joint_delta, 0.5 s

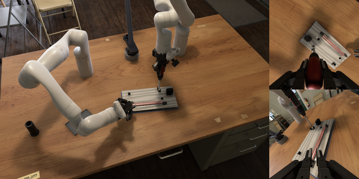R joints -33 75 -51 83 -6 70 89, 464 -150 94, -45 78 -43, 86 23 -46, 11. L joints 89 32 69 104 -32 66 -39, 365 52 206, 2 1 -100, 50 -87 0, 32. Camera 1155 -357 1109, -60 20 -77, 31 95 0

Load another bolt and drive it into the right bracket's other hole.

R513421572524471491334500 L500500500505499497499468
